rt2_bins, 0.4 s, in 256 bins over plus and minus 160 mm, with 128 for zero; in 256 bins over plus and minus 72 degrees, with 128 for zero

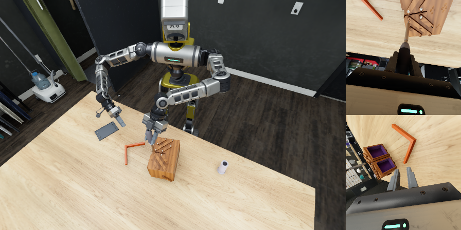R 462 -251 140, 36 62 -70, -31 -63 -71, 19. L 606 5 297, 51 -20 -83, 36 93 0, 29. Base. Camera 969 240 1000, -60 -18 -78, -25 97 -3

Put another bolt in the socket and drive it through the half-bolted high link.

0 114 92 116 116 165 85 218 128 128 128 128 128 128 210 128 128 128
